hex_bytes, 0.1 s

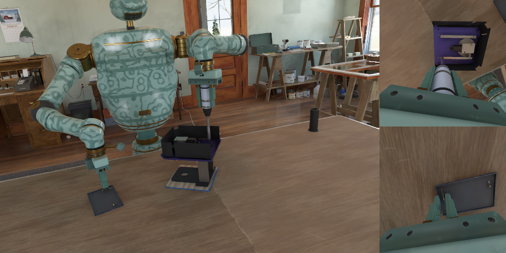R -364 505 859, 0 100 0, 49 0 -87, 14. L 37 256 931, -1 100 -2, -87 0 49, 36. Base. Camera 537, -3 34 94, 100 9 0

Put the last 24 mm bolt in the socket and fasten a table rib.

800800800800800800DF7800800800800800800C29800800800
